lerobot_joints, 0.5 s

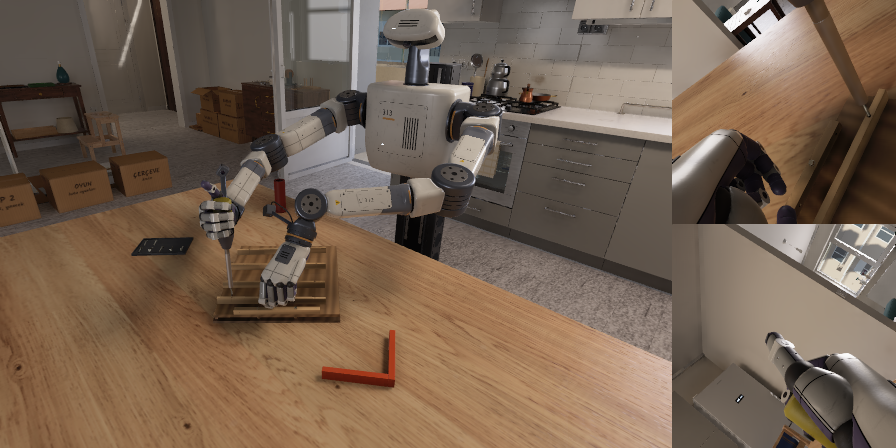R joints 70 19 -80 46 37 38 127, 769 -16 258, 2 97 25, 97 -8 22, 0, tips 68 94 79, 22 53 91, 5 45 86, -11 42 81, -29 47 76. L joints 73 10 -79 58 41 -66 59, 734 40 42, 0 0 -100, -100 -9 0, 3, tips 18 -34 107, 18 -60 108, 6 -44 74, -10 -40 66, -21 -39 59. Torso joints 608. Base. Camera 1230 537 564, -74 -52 -43, -58 81 1
{"right_j1.pos": 69.9, "right_j2.pos": 19.2, "right_j3.pos": -80.2, "right_j4.pos": 46.5, "right_j5.pos": 37.2, "right_j6.pos": 37.5, "right_j7.pos": 127.1, "right_grip.pos": 0, "right_thumb_x.pos": 68.4, "right_thumb_y.pos": 93.7, "right_thumb_z.pos": 79.0, "right_index_x.pos": 22.1, "right_index_y.pos": 52.7, "right_index_z.pos": 90.6, "right_middle_x.pos": 5.0, "right_middle_y.pos": 45.4, "right_middle_z.pos": 85.6, "right_ring_x.pos": -11.3, "right_ring_y.pos": 41.9, "right_ring_z.pos": 81.1, "right_little_x.pos": -28.8, "right_little_y.pos": 46.7, "right_little_z.pos": 76.3, "left_j1.pos": 73.3, "left_j2.pos": 10.1, "left_j3.pos": -79.0, "left_j4.pos": 57.9, "left_j5.pos": 41.0, "left_j6.pos": -66.2, "left_j7.pos": 58.8, "left_grip.pos": 3, "left_thumb_x.pos": 17.7, "left_thumb_y.pos": -33.9, "left_thumb_z.pos": 106.6, "left_index_x.pos": 18.0, "left_index_y.pos": -60.3, "left_index_z.pos": 107.9, "left_middle_x.pos": 6.3, "left_middle_y.pos": -43.7, "left_middle_z.pos": 73.8, "left_ring_x.pos": -9.8, "left_ring_y.pos": -39.9, "left_ring_z.pos": 65.7, "left_little_x.pos": -21.1, "left_little_y.pos": -38.7, "left_little_z.pos": 59.3, "t1.pos": 608.1, "forward.pos": 0.0, "left.pos": 0.0, "turn_left.pos": 0.0}

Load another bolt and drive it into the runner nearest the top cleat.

{"right_j1.pos": 69.7, "right_j2.pos": 18.8, "right_j3.pos": -80.5, "right_j4.pos": 45.7, "right_j5.pos": 36.9, "right_j6.pos": 38.0, "right_j7.pos": 127.1, "right_grip.pos": 0, "right_thumb_x.pos": 65.2, "right_thumb_y.pos": 94.7, "right_thumb_z.pos": 80.8, "right_index_x.pos": 22.2, "right_index_y.pos": 50.9, "right_index_z.pos": 86.1, "right_middle_x.pos": 5.1, "right_middle_y.pos": 44.7, "right_middle_z.pos": 79.0, "right_ring_x.pos": -11.3, "right_ring_y.pos": 41.4, "right_ring_z.pos": 75.4, "right_little_x.pos": -28.8, "right_little_y.pos": 46.6, "right_little_z.pos": 74.9, "left_j1.pos": 73.3, "left_j2.pos": 10.1, "left_j3.pos": -79.0, "left_j4.pos": 57.9, "left_j5.pos": 40.9, "left_j6.pos": -66.2, "left_j7.pos": 58.9, "left_grip.pos": 3, "left_thumb_x.pos": 17.8, "left_thumb_y.pos": -33.8, "left_thumb_z.pos": 106.7, "left_index_x.pos": 18.7, "left_index_y.pos": -60.2, "left_index_z.pos": 107.8, "left_middle_x.pos": 6.2, "left_middle_y.pos": -43.1, "left_middle_z.pos": 74.0, "left_ring_x.pos": -9.9, "left_ring_y.pos": -40.2, "left_ring_z.pos": 65.6, "left_little_x.pos": -21.3, "left_little_y.pos": -38.7, "left_little_z.pos": 59.5, "t1.pos": 608.2, "forward.pos": 0.0, "left.pos": -0.3, "turn_left.pos": 0.0}
